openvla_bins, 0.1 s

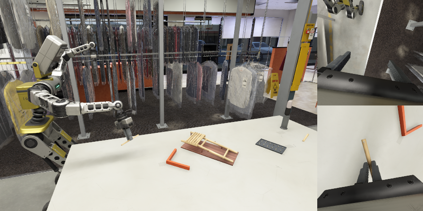R -172 195 1039, 33 94 11, 74 -19 -65, 11. L -626 -383 1738, 2 94 34, -26 -32 91, 110. Base. Camera 630, -2 -94 -34

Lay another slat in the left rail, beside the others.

130 128 127 127 127 126 23 128 128 128 128 128 128 255 128 128 128
